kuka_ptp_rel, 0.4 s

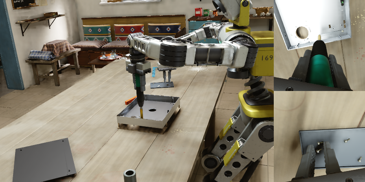R joints 65 79 -83 95 -96 73 -91, 391 -450 38, 0 0 -100, 95 30 0, 17. L joints 101 35 -95 95 -81 90 -69, 463 139 206, 0 -1 -100, -78 62 0, 31. Torso joints 368. Base. Camera 238 1359 647, 18 -92 -34, -98 -16 -7

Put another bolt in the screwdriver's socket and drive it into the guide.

R: PTP_REL {A1 -0.02, A2 0.06, A3 -0.01, A4 0.06, A5 0.00, A6 -0.05, A7 0.00}
L: PTP_REL {A1 0.36, A2 0.24, A3 0.26, A4 0.23, A5 0.29, A6 0.44, A7 0.04}
L: GRIP(0.0)
